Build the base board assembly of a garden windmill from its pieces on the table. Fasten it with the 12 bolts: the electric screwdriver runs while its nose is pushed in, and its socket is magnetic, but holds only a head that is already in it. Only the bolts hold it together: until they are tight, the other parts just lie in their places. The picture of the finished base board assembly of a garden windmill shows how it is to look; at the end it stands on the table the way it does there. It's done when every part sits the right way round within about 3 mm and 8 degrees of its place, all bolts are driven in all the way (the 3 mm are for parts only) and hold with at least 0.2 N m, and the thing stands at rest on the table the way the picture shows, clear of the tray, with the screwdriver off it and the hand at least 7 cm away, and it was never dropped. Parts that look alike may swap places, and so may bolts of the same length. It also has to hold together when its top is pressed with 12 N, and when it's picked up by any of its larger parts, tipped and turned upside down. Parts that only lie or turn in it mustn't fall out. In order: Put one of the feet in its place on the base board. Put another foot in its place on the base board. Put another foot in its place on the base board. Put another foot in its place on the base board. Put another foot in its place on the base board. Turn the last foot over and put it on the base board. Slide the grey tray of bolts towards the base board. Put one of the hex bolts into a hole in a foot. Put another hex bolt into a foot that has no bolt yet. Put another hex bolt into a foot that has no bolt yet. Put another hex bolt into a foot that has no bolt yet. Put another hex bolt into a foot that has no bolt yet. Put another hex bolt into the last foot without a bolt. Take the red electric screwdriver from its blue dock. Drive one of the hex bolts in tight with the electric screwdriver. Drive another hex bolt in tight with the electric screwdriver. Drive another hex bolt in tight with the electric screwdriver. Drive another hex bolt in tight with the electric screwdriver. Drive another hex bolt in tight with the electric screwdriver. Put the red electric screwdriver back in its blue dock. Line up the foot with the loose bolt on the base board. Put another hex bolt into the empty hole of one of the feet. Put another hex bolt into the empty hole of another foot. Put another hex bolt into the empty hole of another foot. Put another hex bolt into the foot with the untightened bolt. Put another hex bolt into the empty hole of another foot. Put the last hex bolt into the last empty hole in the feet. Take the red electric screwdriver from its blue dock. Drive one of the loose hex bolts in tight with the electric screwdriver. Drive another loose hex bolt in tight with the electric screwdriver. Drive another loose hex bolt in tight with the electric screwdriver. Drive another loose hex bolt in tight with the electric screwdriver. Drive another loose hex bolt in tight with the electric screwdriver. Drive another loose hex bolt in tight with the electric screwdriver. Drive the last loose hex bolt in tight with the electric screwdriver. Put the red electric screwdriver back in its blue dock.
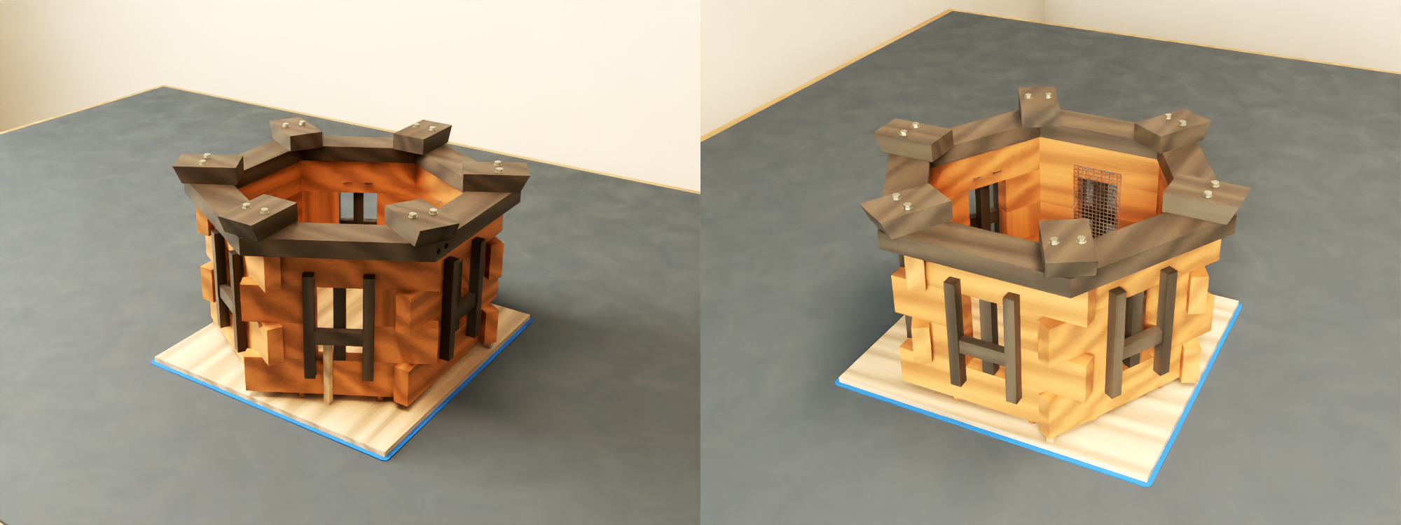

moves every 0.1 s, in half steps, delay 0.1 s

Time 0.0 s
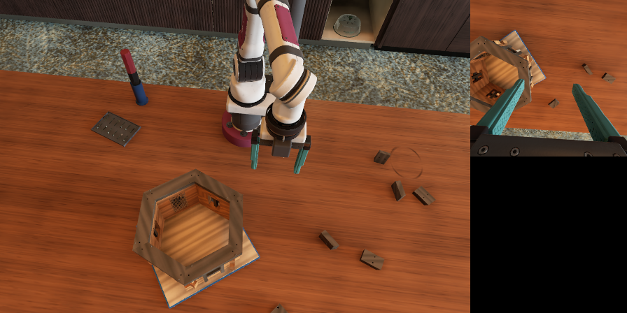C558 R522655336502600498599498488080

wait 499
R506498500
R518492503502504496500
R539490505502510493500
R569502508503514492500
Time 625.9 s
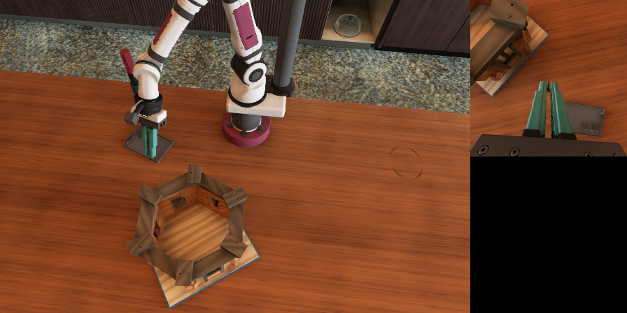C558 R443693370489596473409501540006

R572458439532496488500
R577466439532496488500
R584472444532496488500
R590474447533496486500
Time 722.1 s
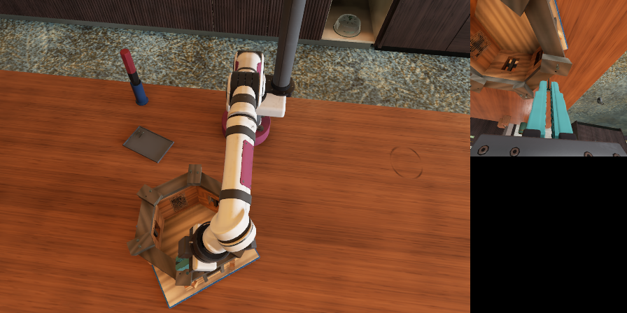C558 R467680290451587497504499400006

R501518492494504502500
R500512497
R501508499499500501500
hold
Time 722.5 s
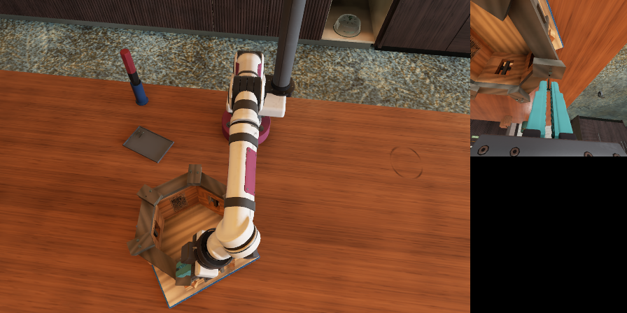C558 R467683289450586496503497400006

hold
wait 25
R500502500
hold
R501504501
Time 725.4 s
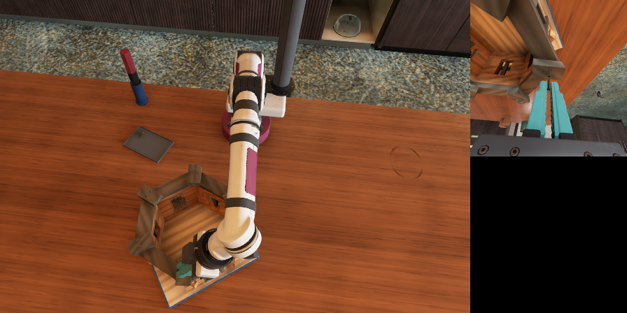C558 R468684289449586496503497400006

hold
R500502500
R499502499
hold
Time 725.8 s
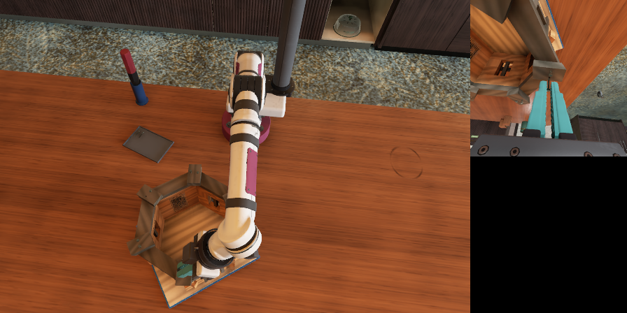C558 R468684289449586496503497400006

R500502500
R500504500
hold
R500502500
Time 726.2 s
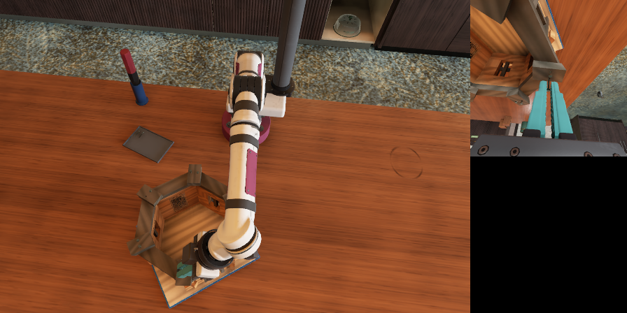C558 R468685289449586496503497400006

R500502500
R501504499
hold
hold
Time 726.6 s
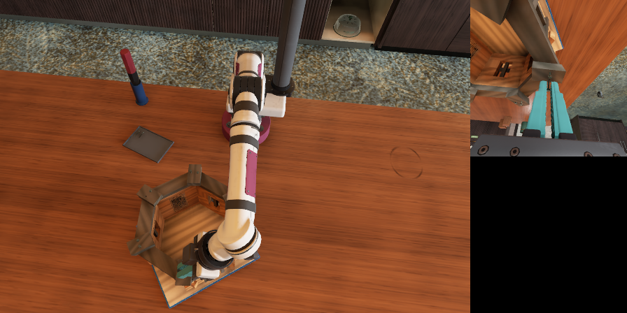C558 R468685289449586496503497400006

hold
hold
hold
hold
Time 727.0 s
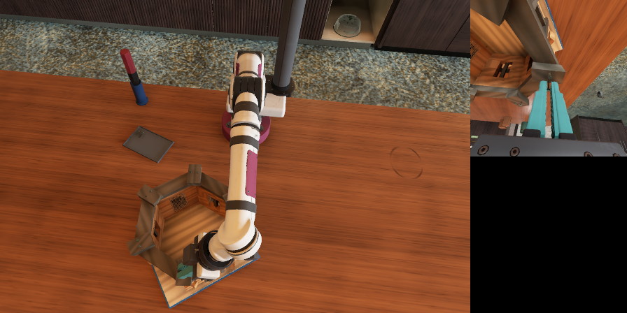C558 R468685289449586496503497400006

hold
hold
R500502500
R500506500
R500510500
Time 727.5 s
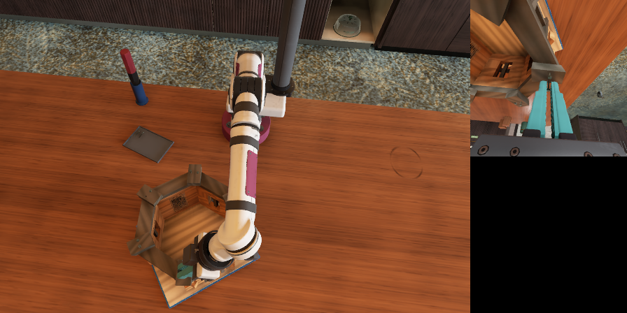C558 R468686289449586496503497400006

R500508500500500500515
R500506500500500500506
hold
hold
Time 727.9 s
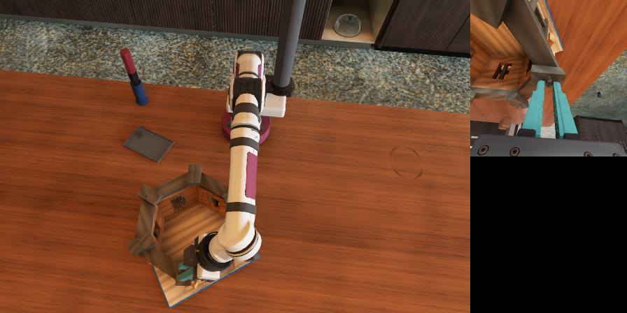C558 R468687289449586496503497400019

hold
hold
hold
hold
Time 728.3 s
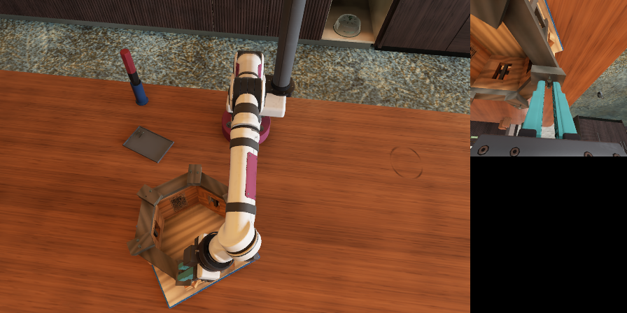C558 R468687289449586496503497400012

hold
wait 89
R500490503
R500474503499502499500
R495464512493508495500
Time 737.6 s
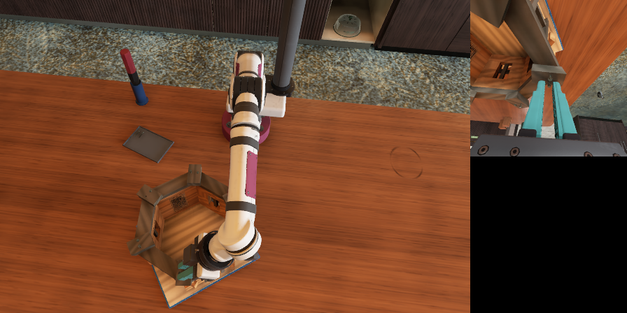C558 R468686289449586496503497400012

R487460530486516491500
R480466550481524485500
R473476566480528483500
R470486580478528482500
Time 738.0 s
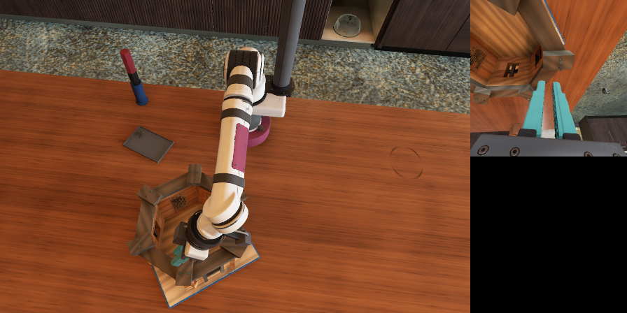C558 R465679297456589492489486402012

R467494586478528482500
R466500589478528482500
R465506590478528482500
R465510587480528480500
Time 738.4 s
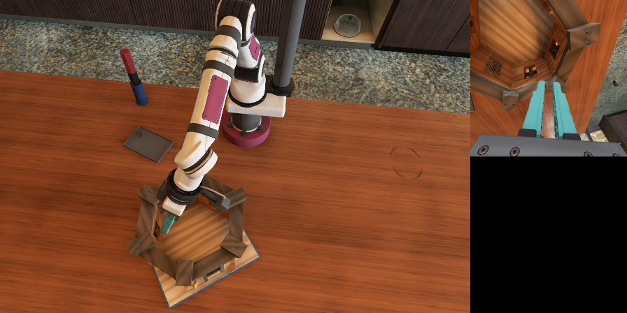C558 R457678315465592484468472409012

R465514587480528480500
R465518587480528480500
R465522587480528480500
R467526586480528480500
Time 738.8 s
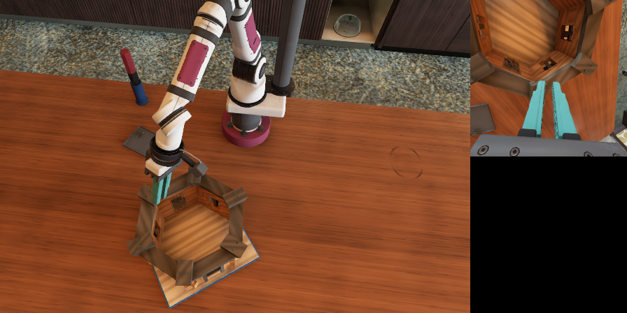C558 R449682337475593473445464425012

R467528586481528482500
R467530586481528482500
R468532585481528482500
R467534583480528483500
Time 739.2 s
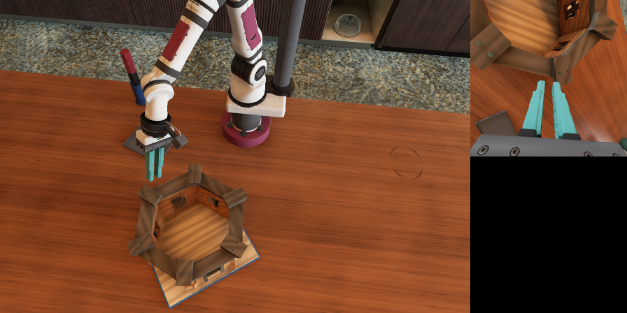C558 R443689355482591463426462444012

R468536582480528483500
R468538582480528483500
R468540582480528483500
R468540582481530485500
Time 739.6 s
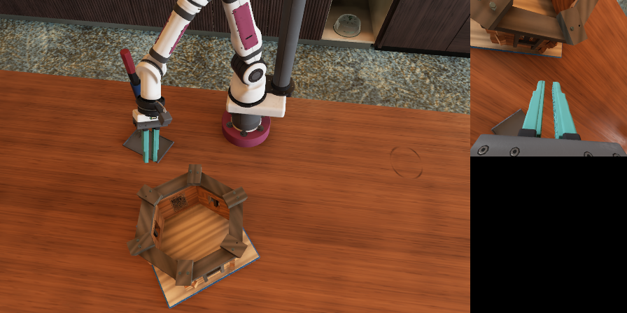C558 R438695370484587453414465463012

R470540580480530486500
R470542580480530486500
R470542580480530486500
R470540580479530489500
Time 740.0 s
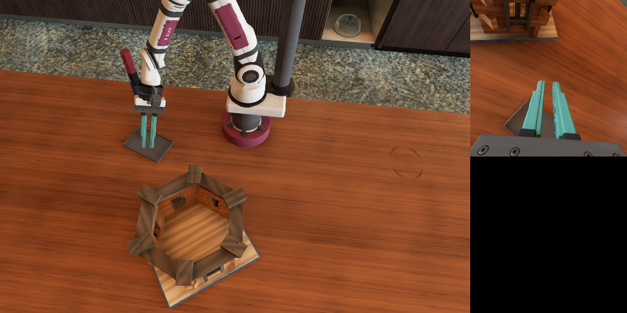C558 R432704387483580443405471488012

R471542582479532489500
R471542582479532489500
R474542582479530489500
R474540582479530489500
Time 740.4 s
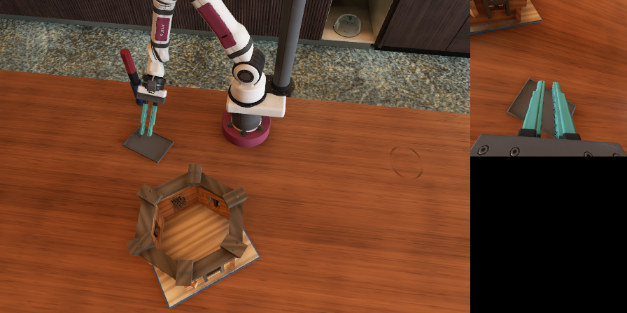C558 R427713404476572435403479513012

R473542581479532489500
R474542574479530489500
R478540562481528490500
R482534546484522491500
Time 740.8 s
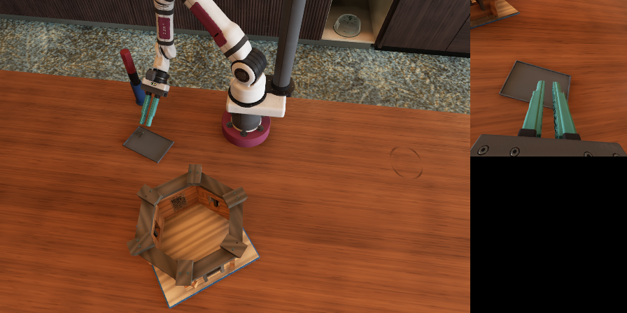C558 R423721419467563430407491536012

R484528525486518494500
R490520509490512495500
hold
R497504500
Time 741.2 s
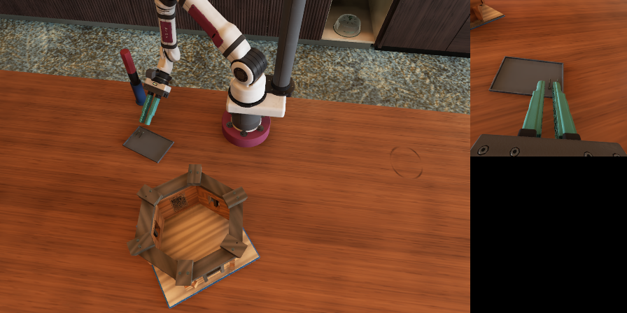C558 R420727424462558428411500546012

hold
R500500500
hold
hold
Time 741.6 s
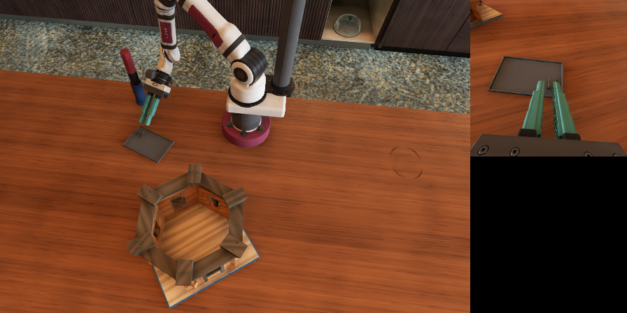C558 R420727424462558428411500546012

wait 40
R497504497
R492510488500502500500
R490516482
R491518484
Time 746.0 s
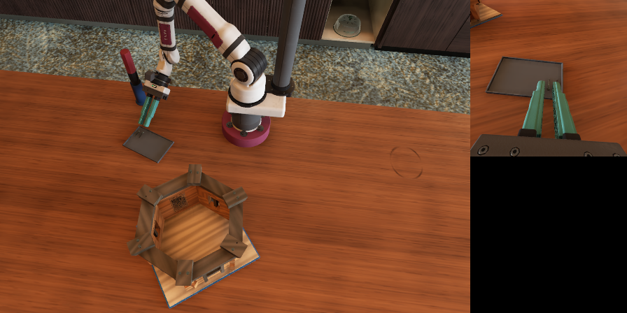C558 R419728422462558428412500547012

R492518488
R493518493
R498516494
R500512497
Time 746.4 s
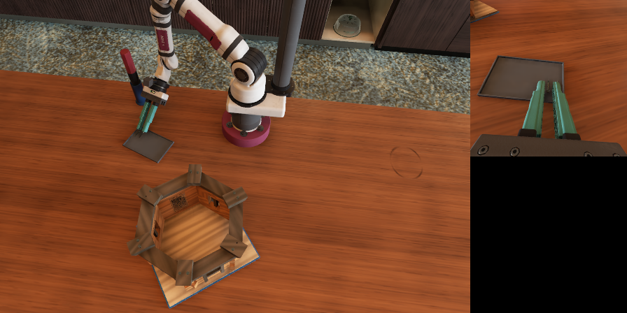C558 R418733420462558428412500547012

R500508500500504500500
R503506500500510500500
R504502499500514500500
R504500496500520500500
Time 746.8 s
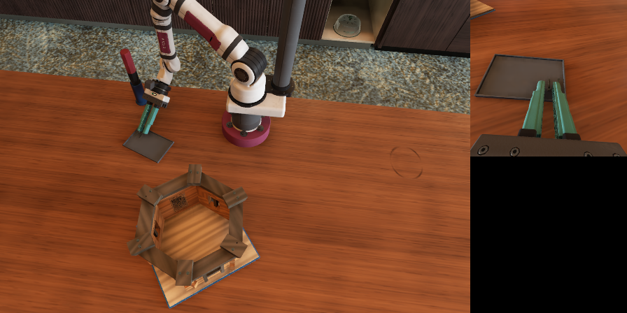C558 R418734420457558431415499552012

R504500496500522500500
R506500495501524499500
R504500496500522500500
R503500497500518500500
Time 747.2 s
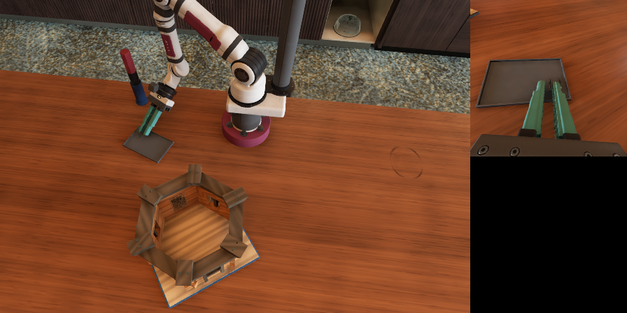C558 R419734419448559438423499564012

R503500497500514500500
R504500499500512500500
R503500500500508500500
R500500500500504500500
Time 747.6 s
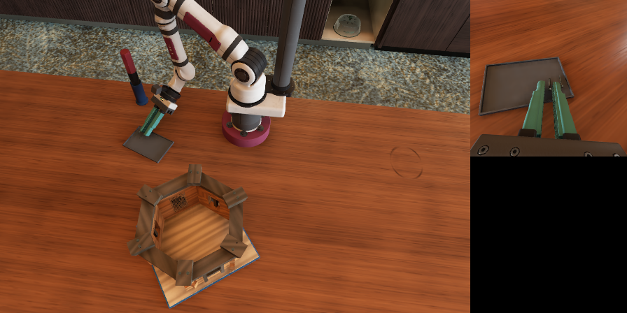C558 R420734419442559444430499572012

hold
hold
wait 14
R497500500500496500500
R494502500500492500500
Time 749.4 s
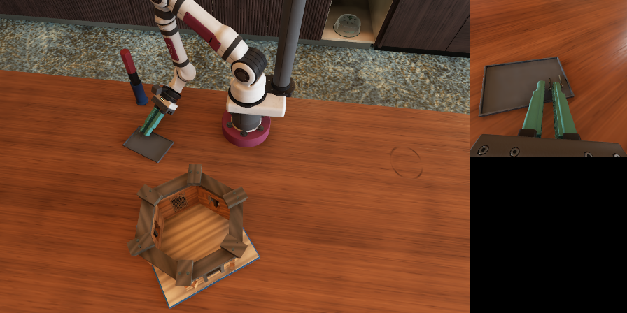C558 R420734418441559444431499572012

R494504500500492500500
R496504498
R499504499500498500500
R500506500
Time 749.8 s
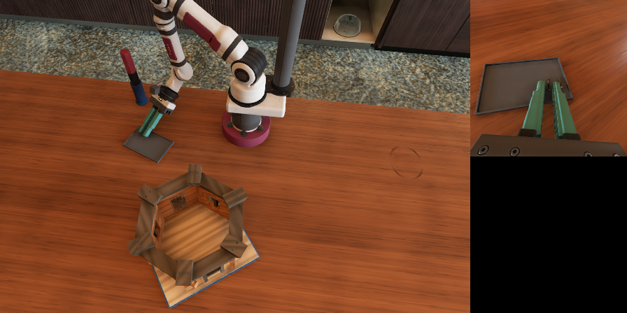C558 R419735418444559441427499569012

hold
R500504500500500500488
hold
R499504499501500499500
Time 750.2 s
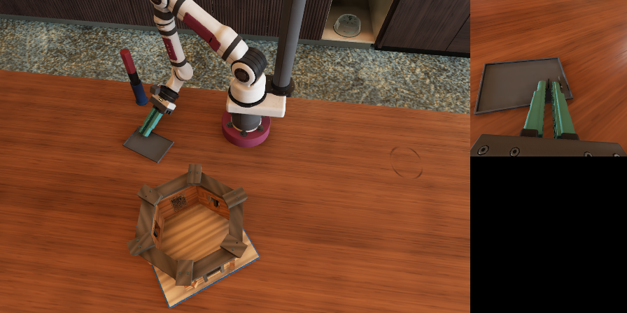C558 R419735418444558441427499569006

hold
hold
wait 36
R500496500
R501482499502502496500
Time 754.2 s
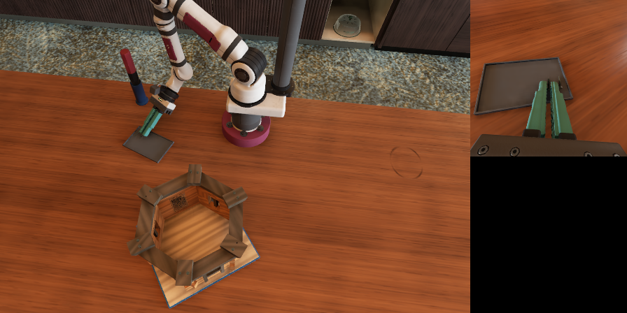C558 R419734418444559441427499569006

R499466490506504489500
R499452474510506481500
R497444457514506474500
R498444446516506470500
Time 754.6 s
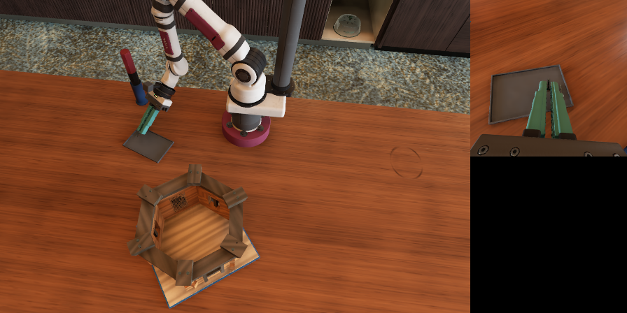C558 R419727415449567447430503571006

R501446438515506468500
R504448435515508468500
R504450438515508468500
R504456441513506470500
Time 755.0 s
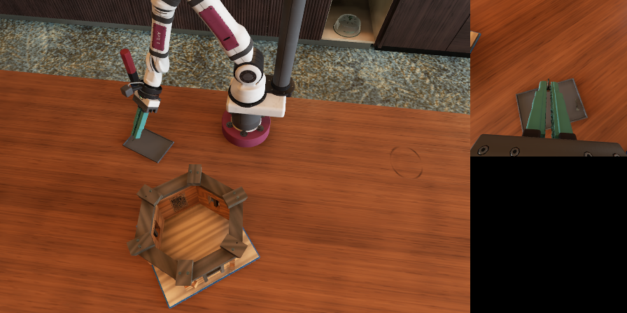C558 R420715402464583458435509576006

R505458445514506471500
R506458444514508471500
R509458444516510470500
R512456441517510468500
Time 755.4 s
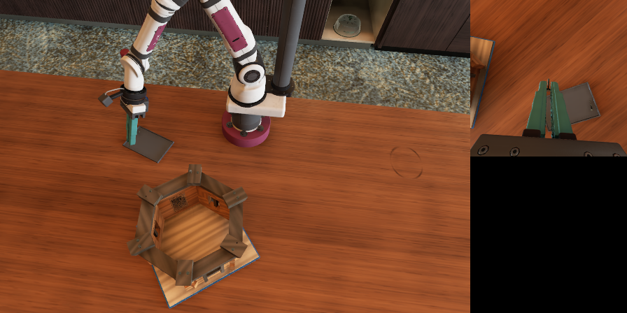C558 R422704388482594471442514581006

R513454440519510467500
R516454437520512469500
R519454437520514469500
R522452432520514469500
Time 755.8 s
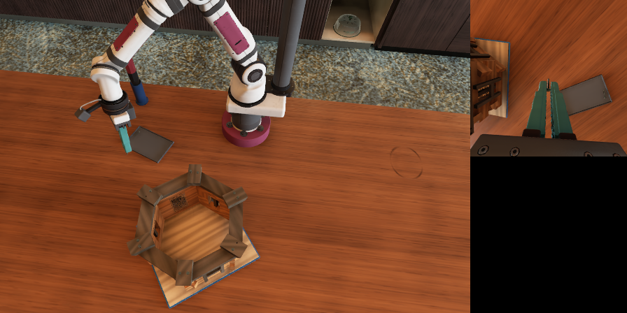C558 R426693376501599487452512587006

R525454429520514469500
R533456425519514470500
R537458421519516470500
R542464417519518470500
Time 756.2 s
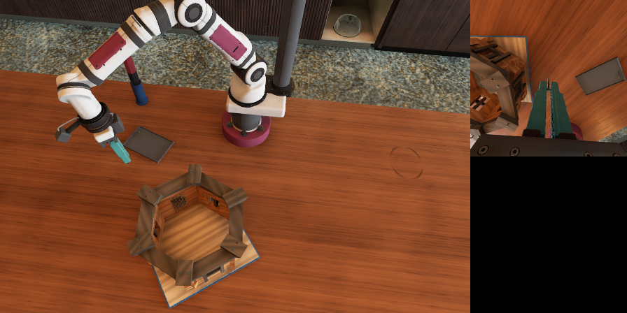C558 R431684362518598499461508592006

R548472415517518468500
R549488419516516470500
R545504428514514471500
R534516448513512475500
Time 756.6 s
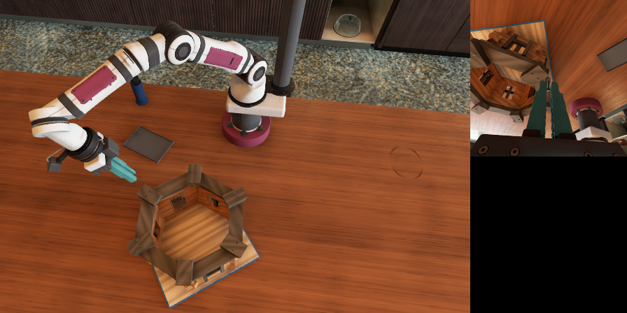C558 R440678345537592510473501596006

R522522467508510479500
R511522485504506486500
R505520493502502493500
R501516499
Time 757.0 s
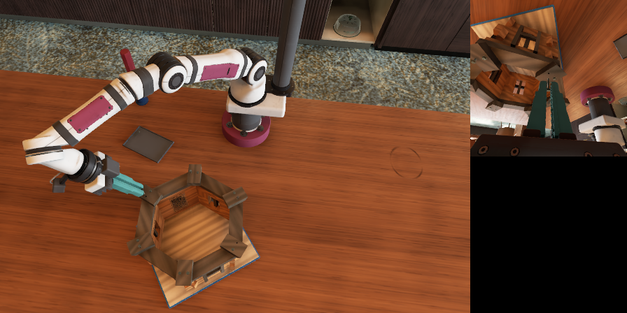C558 R444682339548587513479498598006

R500510500
R500504500
hold
hold
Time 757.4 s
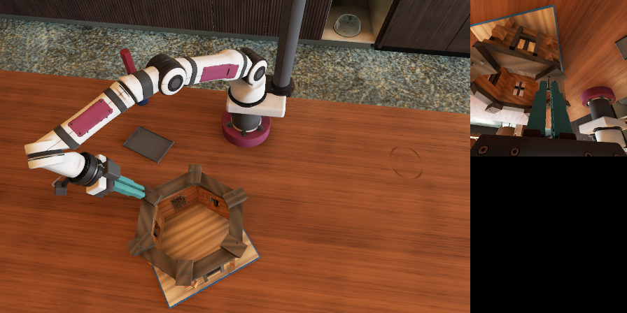C558 R444683339549586513479498598006

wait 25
R500502500
hold
R499502501
R499504501
hold
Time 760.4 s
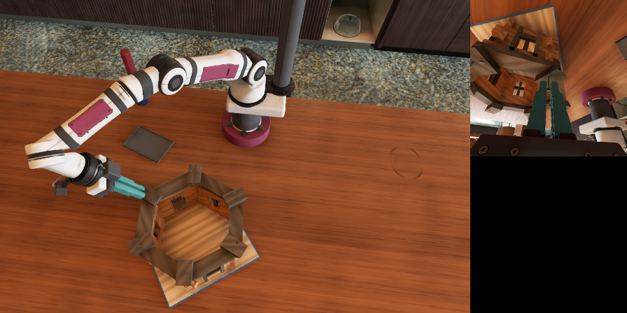C558 R444684339549586513479498598006

R500502500
R500502500
hold
R500504500
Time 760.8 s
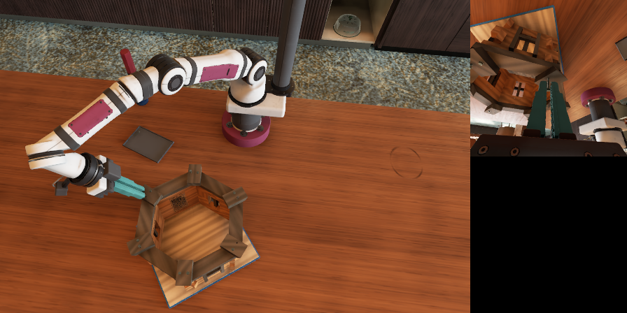C558 R444684339549586513479498598006

hold
R500504500
hold
hold
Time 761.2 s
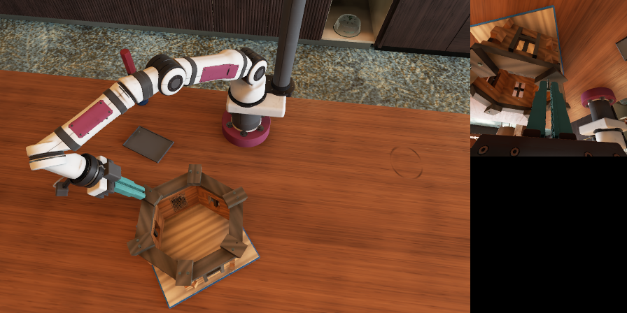C558 R444685339549586513479498598006

R500500500
hold
hold
hold
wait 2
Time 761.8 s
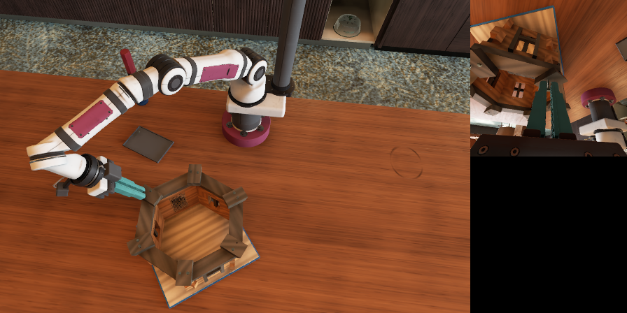C558 R444685339549586513479498598006

R500502500
R500506500
R500510500
R500510500
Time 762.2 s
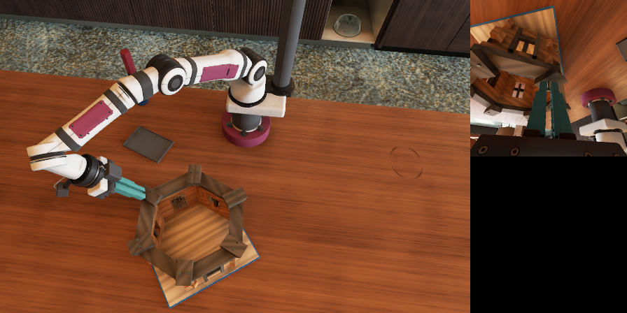C558 R444686339549586513479498598006

R500508500
R500506500
R500504500501500499515
R500502500501500499506
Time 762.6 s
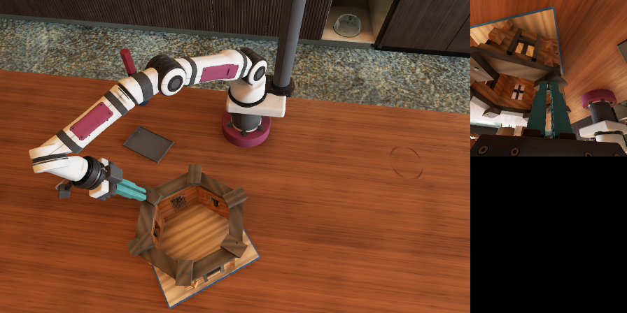C558 R444688339549586513479497598006

hold
hold
hold
hold
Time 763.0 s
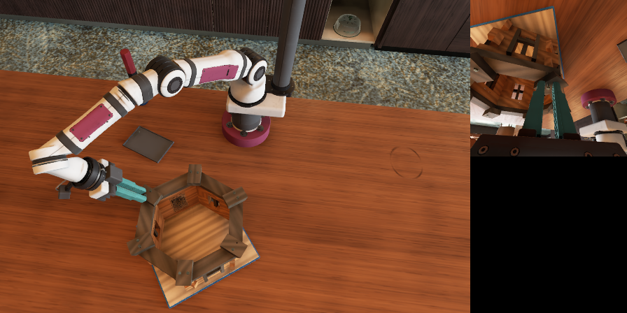C558 R444688339549586513479497598012

hold
hold
hold
hold
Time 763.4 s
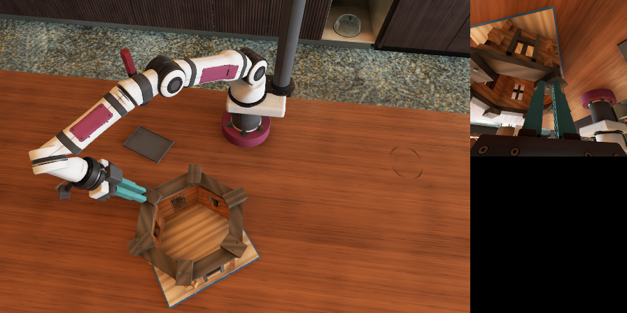C558 R444688339549586513479497598012

hold
hold
hold
hold
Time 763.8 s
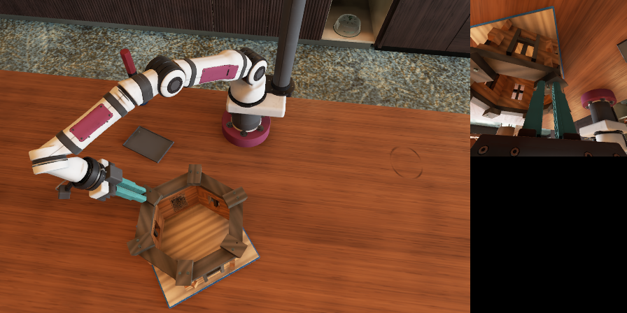C558 R444688339549586513479497598012

hold
hold
hold
hold
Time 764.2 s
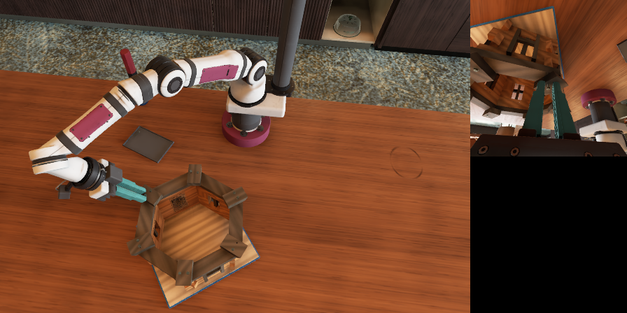C558 R444688339549586513479497598012

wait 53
R500496500
R500482500499500501500
R495470507497498505500
R483468523491492514500
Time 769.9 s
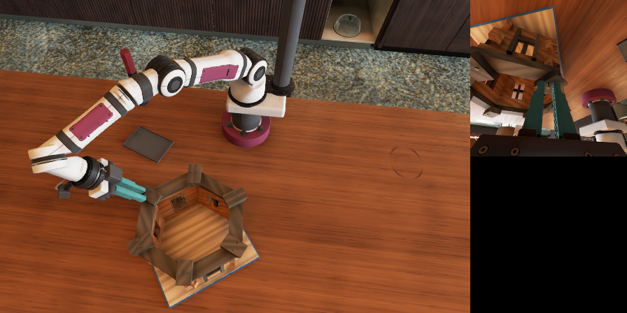C558 R444686339549586513479497598012

R472474544487486522500
R464486564484484525500
R459500577483482526500
R457512587483480526500
